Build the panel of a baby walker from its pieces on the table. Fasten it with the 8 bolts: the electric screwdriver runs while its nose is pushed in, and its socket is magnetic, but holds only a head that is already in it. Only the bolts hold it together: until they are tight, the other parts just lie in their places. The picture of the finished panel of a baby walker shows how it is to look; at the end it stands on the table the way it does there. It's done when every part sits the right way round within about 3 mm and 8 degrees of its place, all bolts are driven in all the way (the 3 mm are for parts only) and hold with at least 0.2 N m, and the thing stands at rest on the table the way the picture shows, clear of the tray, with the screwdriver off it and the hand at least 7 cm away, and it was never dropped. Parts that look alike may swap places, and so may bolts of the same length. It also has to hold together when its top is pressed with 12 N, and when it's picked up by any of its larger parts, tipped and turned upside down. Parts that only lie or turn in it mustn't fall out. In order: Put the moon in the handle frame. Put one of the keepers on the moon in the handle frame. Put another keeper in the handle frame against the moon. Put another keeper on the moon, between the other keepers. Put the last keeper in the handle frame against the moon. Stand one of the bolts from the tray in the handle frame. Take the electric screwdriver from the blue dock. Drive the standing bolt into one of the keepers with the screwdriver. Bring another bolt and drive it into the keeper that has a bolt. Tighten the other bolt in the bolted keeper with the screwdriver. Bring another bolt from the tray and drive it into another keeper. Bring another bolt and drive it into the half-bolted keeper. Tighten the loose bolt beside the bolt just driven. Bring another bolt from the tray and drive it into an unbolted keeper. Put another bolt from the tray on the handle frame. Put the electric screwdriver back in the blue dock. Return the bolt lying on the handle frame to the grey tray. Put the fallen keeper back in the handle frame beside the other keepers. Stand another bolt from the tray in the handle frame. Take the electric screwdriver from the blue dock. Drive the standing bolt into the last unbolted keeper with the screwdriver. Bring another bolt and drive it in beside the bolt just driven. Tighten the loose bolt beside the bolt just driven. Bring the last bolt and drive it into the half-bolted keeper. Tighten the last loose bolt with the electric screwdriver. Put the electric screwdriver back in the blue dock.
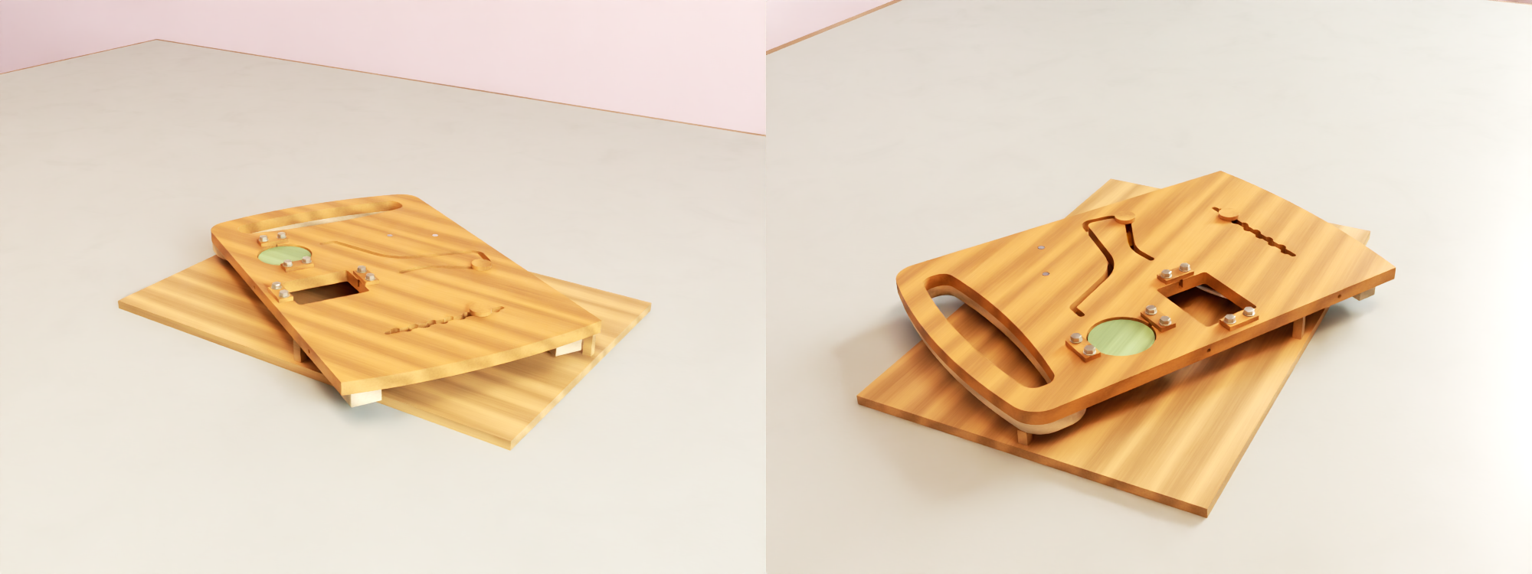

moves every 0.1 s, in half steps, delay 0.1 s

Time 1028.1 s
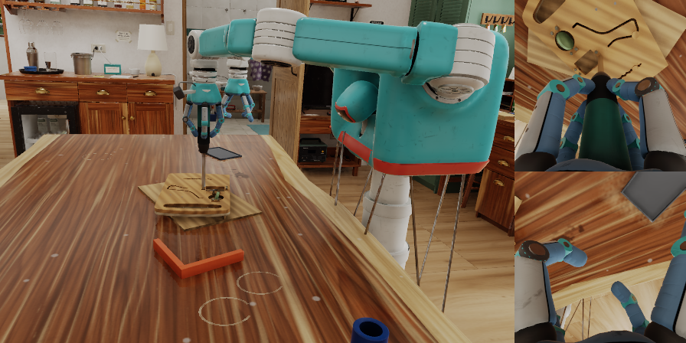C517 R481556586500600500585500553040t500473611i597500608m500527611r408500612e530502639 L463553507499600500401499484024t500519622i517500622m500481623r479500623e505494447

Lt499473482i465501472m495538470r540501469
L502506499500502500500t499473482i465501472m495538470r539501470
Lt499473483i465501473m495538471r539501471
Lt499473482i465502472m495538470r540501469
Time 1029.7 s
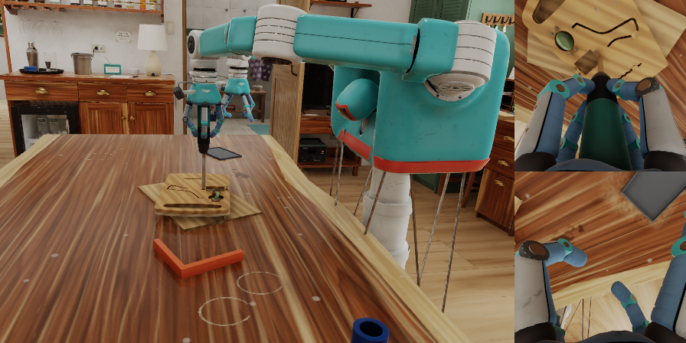C517 R481556586500600500585500553040t500473611i597500608m500527611r408500612e530501639 L463553507499600500401499485024t500519622i517500622m500481623r479500623e505493448

L502492499500494500500t499473482i465502472m495538470r540501469
L503492501500496500500t499473482i465502472m495538470r540501469
L503492501t499473482i465502472m495538470r540501469
L502490499500498500500t499473482i465502472m495538470r540501469
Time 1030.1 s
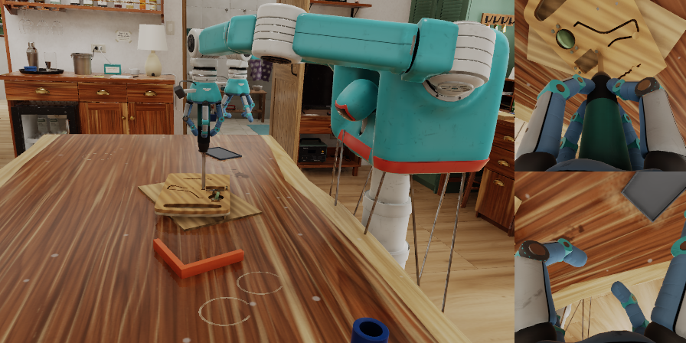C517 R481556586500600500585500553040t500473611i597500608m500527611r408500612e530501639 L464552507500600500402500481024t500519622i517500622m500481623r479500623e505492447

Lt499473482i465502472m495538470r540501469
L502488499t499473482i465502472m495538470r540501469
Lt499473482i465502472m495538470r540501469
Lt499473482i465502472m495538470r540501469
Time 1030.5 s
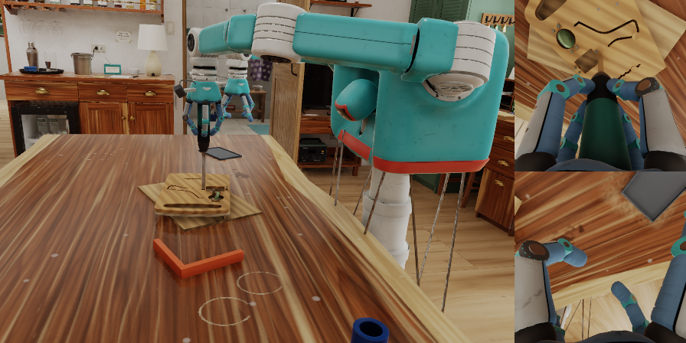C517 R481556586500600500585500553040t500473611i597500608m500527611r408500612e530501639 L463551507500600500402500481024t500519622i517500622m500481623r479500623e505492447

Lt499473482i465502472m495538470r540501469
Lt499473482i465502472m495538470r540501469
Lt499473482i465502472m495538470r540501469
Lt499473482i465502472m495538470r540501469
Lt499473482i465502472m495538470r540501469
Lt499473482i465502472m495538470r540501469
Lt499473482i465502472m495538470r540501469
Lt499473482i465502472m495538470r540501469
Lt499473482i465502472m495538470r540501469
Lt499473482i465502472m495538470r540501469
Lt499473482i465502472m495538470r540501469
Lt499473482i465502472m495538470r540501469
Lt499473482i465502472m495538470r540501469
Lt499473482i465502472m495538470r540501469
Lt499473482i465502472m496538470r540501469
Lt499473482i465502472m496538470r540501469
Lt499473482i465502472m496538470r540501469
Lt499473482i465502472m496538470r540502469
Lt499473482i465502472m496538470r540502469
Lt499473482i465502472m496538470r540502469
Lt499473482i465502472m496538470r540502469
Lt499473482i465502472m496538470r540502469
Lt499473482i465502472m496538470r540502469
Lt499473482i465502472m496538470r540502469
Lt499473482i465502472m496538470r540502469
Lt499473482i465502472m496538470r540502469
Lt499473482i465502472m496538470r540502469
Lt499473482i465502472m496538470r540502469
Lt499473482i465502472m496538470r540502469
Lt499473482i465502472m496538470r540502469
Lt499473482i465502472m496538470r540502469
Lt499473482i465502472m496538470r540502469
Lt499473482i465502472m496538470r540502469
L504486499t499473482i465502472m496538470r540502469
L504466494500506500500t499473482i465502472m496538470r540502469
L507446483501508502500t499473482i465502472m496538470r540502469
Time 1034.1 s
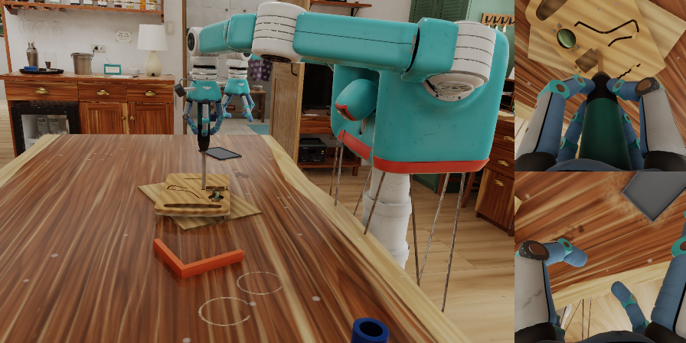C517 R481556586500600500585500553040t500473611i597500608m500527611r408500612e530501639 L464551506500600500402500481024t500519622i517500622m500481623r479500623e505492447

L514428466t499473482i465502472m496538470r540502469
L522418451500502500500t499473482i465502472m496538470r540502469
L525414443t499473482i465502473m496538471r540502469
L529422440t499473482i465502473m496538471r540502469
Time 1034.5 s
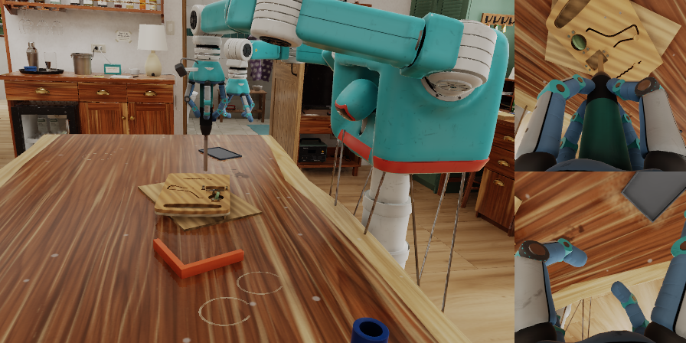C517 R481556586500600500585500553040t500473611i597500608m500527611r408500612e530501639 L466537500499600500401499484024t500519622i517500622m500481623r479500623e505483438

L532436431t499473482i465502473m496538471r540502469
L534454419t499473482i465502473m496538471r540502469
L538474412t499473482i465502473m496538471r540502469
L541488407t499473482i465502473m496538471r540502469
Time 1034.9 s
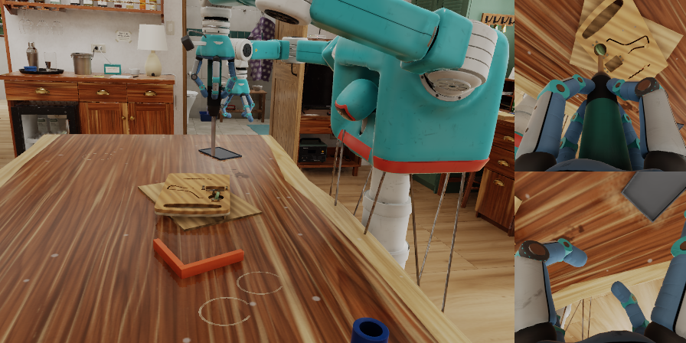C517 R481556586500600500585500553040t500473611i597500608m500527611r408500612e530501639 L472524484499600500401499485024t500519622i517500622m500481623r479500623e508475420

L541494407t499473482i465502473m496538471r540502469
L543496406t499472482i465502473m496538471r540502469
L541494408t499472482i465502473m496538471r540502469
L541492407t499473482i465502473m496538471r540502469
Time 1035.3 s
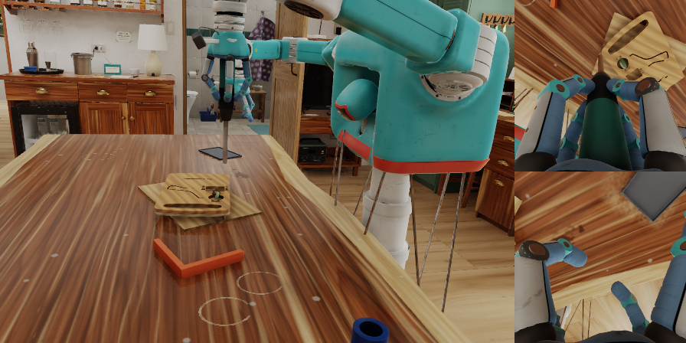C517 R481556586500600500585500553040t500473611i597500608m500527611r408500612e530501639 L482523461499600500401499485024t500519622i517500622m500481623r479500623e517474394

L538492405t499473482i465502473m496538471r540502469
L538494403t499472482i465502473m496538471r540502469
L537494408t499472482i465502473m496538471r540502469
L539494409t499472482i465502473m496538471r540502469
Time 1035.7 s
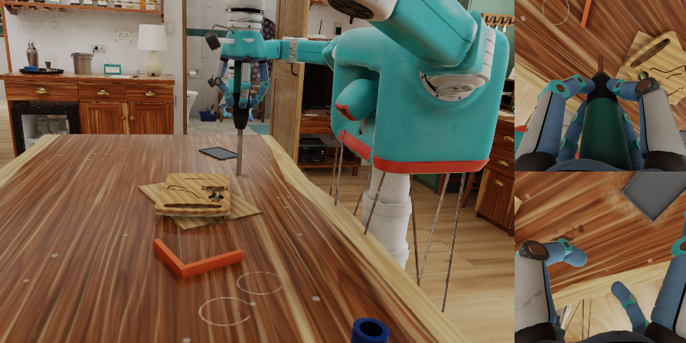C517 R481556585500600500585500553040t500473611i597500608m500527611r408500612e530501639 L489523442499600500401499485024t500519622i517500622m500481623r479500623e527475380

L540494411t499473482i465502473m496538471r540502469
L539494409t499472482i465502473m496538471r540502469
L539496409t499472482i465502473m496538471r540502469
L539496409t499472482i465502473m496538471r540502469e590496460
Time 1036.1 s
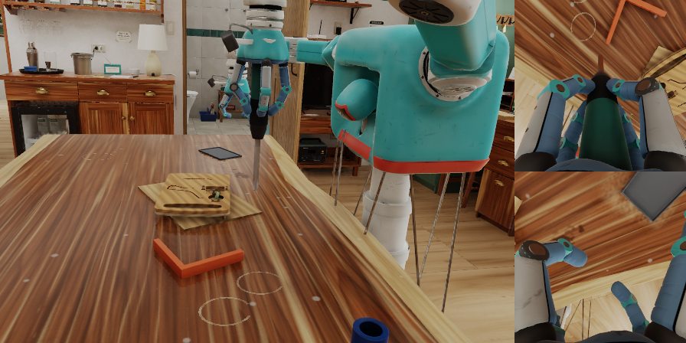C517 R481556585500600500585500553040t500473611i597500608m500527611r408500612e530501639 L498523422499600500401499485024t500519622i517500622m500481623r479500623e544476366

L539496407t499472482i465502473m496538471r540502469
L538494405t499472482i465502473m496538471r540502469
L538494405t499472482i465502473m496538471r540502469
L536494406t499472482i465502473m496538471r540502469
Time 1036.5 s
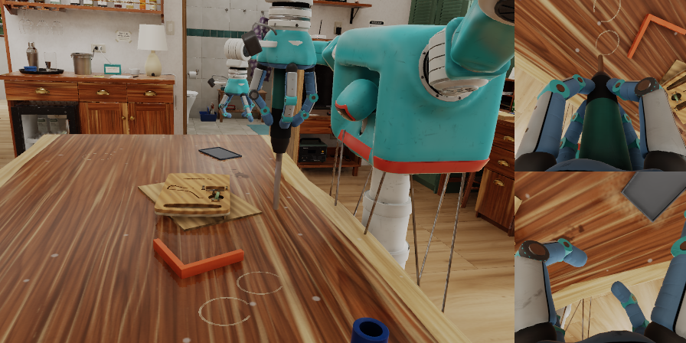C517 R481556585500600500585500553040t500473611i597500608m500527611r408500612e530501639 L506523401499600501401499485024t500519622i517500622m500481623r479500623e565476359

L536494406t499472481i465502472m496538470r540502468
L538494405t499472481i465502472m496538470r540502468
L538494405t499472481i465502472m496538470r540502469
L539496407t499472481i465502472m496538470r540502469
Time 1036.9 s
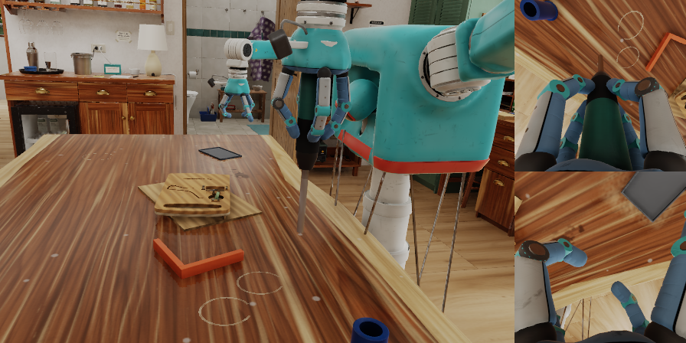C517 R481556585500600500585500553040t500473611i597500608m500527611r408500612e530501639 L515523378499600501401499485024t500519622i517500622m500481623r479500623e587475357

L539500409t499472481i465502472m496538470r540502469
L540502411t499472482i465502473m496538471r540502469
L538500418t499472482i465502473m496538471r540502469
L531500429t499472481i465502473m496538471r540502469
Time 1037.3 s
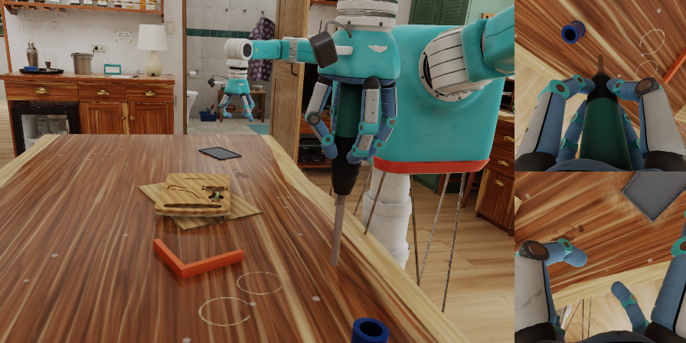C517 R481556585500600500585500553040t500473611i597500608m500527611r408500612e530501639 L523524358499600501401499485024t500519622i517500622m500481623r479500623e597473359

L525502443t499472481i465502473m496538471r540502469e518504503
L520500458t499472481i465502473m496538471r540502469
L512498473t499472481i465502473m496538471r540502469
L508498485t499472481i465502473m496538471r540502469
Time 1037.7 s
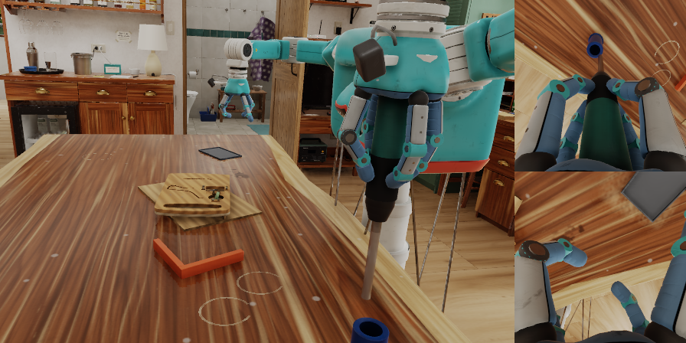C517 R481556585500600500585500553040t500473611i597500608m500527611r408500612e530501639 L528525346499600500401499485024t500519622i517500622m500481623r479500623e600474360

L504496494t499472481i465502473m496538471r540502469
L502496499498500501500t499472481i465502473m496538471r540502469
Lt499472481i465502473m496538471r540502469
Lt499472481i465502473m496538471r540502469
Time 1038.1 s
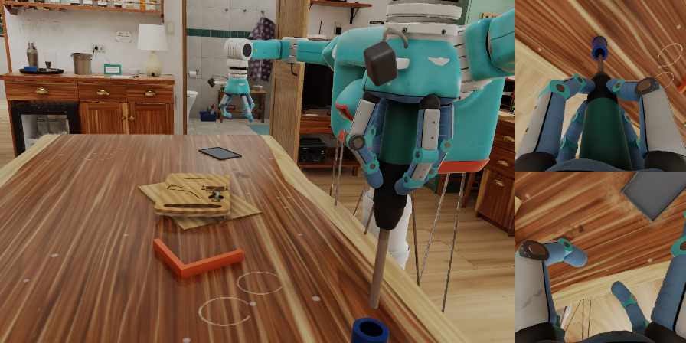C517 R481556585500600500585500553040t500473611i597500608m500527611r408500612e530501639 L529526345499600500401499485024t500519622i517500622m500481623r479500623e601474360

Lt499472481i465502473m496538471r540502469
Lt499472481i465502473m496538471r540502469
Lt499472481i465502473m496538471r540502469
Lt499472481i465502473m496538471r540502469
Lt499472481i465502473m496538471r540502469
Lt499472481i465502473m496538471r540502469
Lt499472481i465502473m496538471r540502469
Lt499472481i465502473m496538471r540502469
Lt499472481i465502473m496538471r540502469
Lt499472481i465502473m496538471r540502469
Lt499472481i465502473m496538471r540502469
Lt499472481i465502473m496538471r540502469
Lt499472481i465502473m496538471r540502469
Lt499472481i465502473m496538471r540502469
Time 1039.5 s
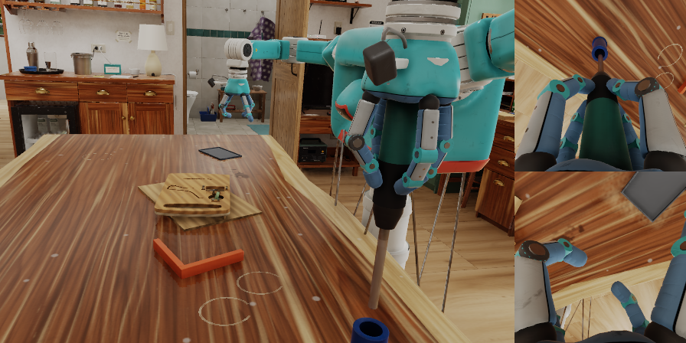C517 R481556585500600500585500553040t500473611i597500608m500527611r408500612e530501639 L529526345499600500401499485024t500519622i517500622m500481623r479500623e601474360

Lt499472481i465502473m496538471r540502469
Lt499472481i465502473m496538471r540502469
Lt499472481i465502473m496538471r540502469
Lt499472481i465502473m496538471r540502469
Lt499472481i465502473m496538471r540502469
Lt499472481i465502473m496538471r540502469
Lt499472481i465502473m496538471r540502469
Lt499472481i465502473m496538471r540502469
Lt499472481i465502473m496538471r540502469
L502500499t499472481i465502473m496538471r540502469
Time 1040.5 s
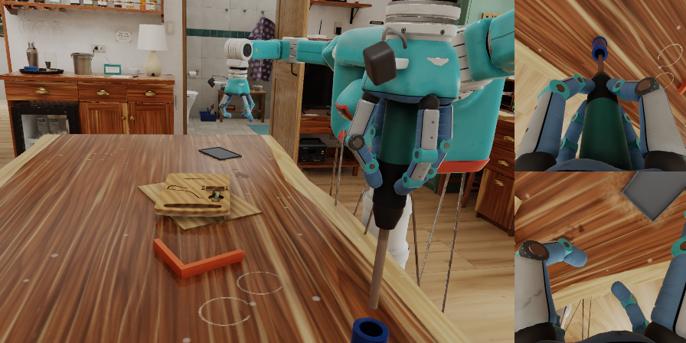C517 R481556585500600500585500553040t500473611i597500608m500527611r408500612e530501639 L529526345499600500401499485024t500519622i517500622m500481623r479500623e601474360

L503512501t499472481i465502473m496538471r540502469
L504526501t499472481i465502473m496538471r540502469
L502538499t499472481i464502473m496538471r540502469
L502546499t499472482i464502473m496538471r540502469
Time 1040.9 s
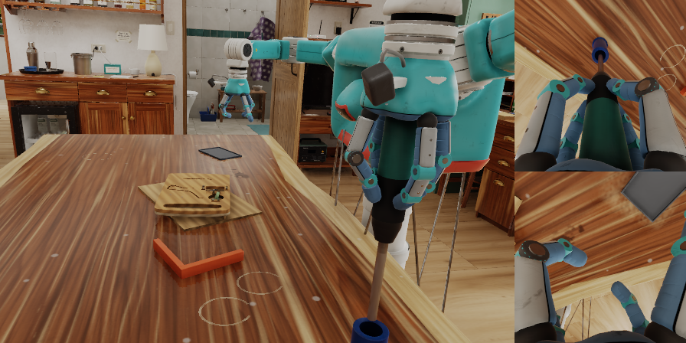C517 R481556585500600500585500553040t500473611i597500608m500527611r408500612e530501639 L529531345499600500401499485024t500519622i517500622m500481623r479500623e601474360

L500548500t499472481i464502473m496538471r540502469
L501546502t499472481i464502472m496538471r540502469
L501546502t499472481i464502472m496538471r540502469
L500546500t499472481i464502472m496538470r540502468
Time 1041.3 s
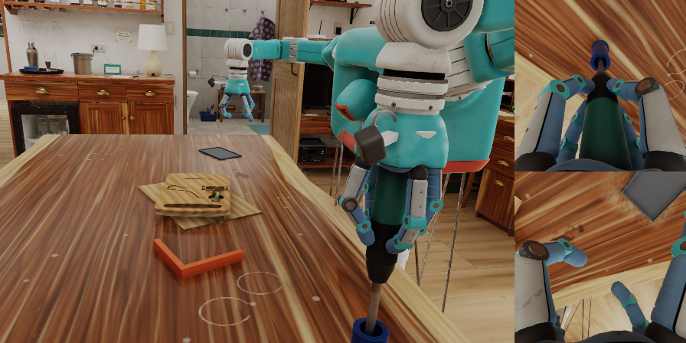C517 R481556585500600500585500553040t500473611i597500608m500527611r408500612e530501639 L529542345499600500401499485024t500519622i517500622m500481623r479500623e599474359

L500548500t499472481i464502472m496538470r540502468
L501544502t499472481i464502472m496538471r540502469
L503538501t499472481i464502472m496538471r540502469
L503526501t499472481i464502472m496538471r540502469
